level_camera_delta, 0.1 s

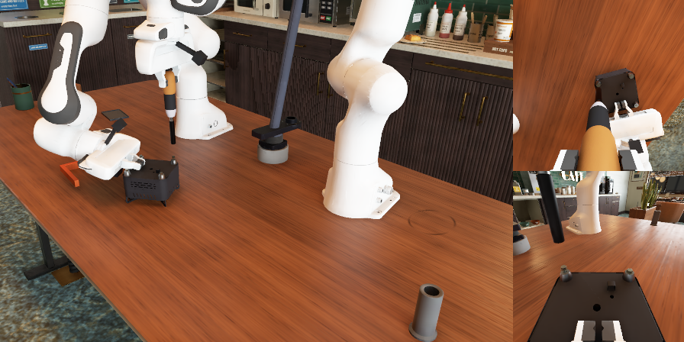R -309 514 1118, 95 25 -17, -17 0 -99, 5. L -218 295 1151, -1 100 0, -42 0 -91, 34. Camera 1368, 1 43 90, 100 -1 0

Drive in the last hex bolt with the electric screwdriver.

R500505501501500501502 L498506500500500500494
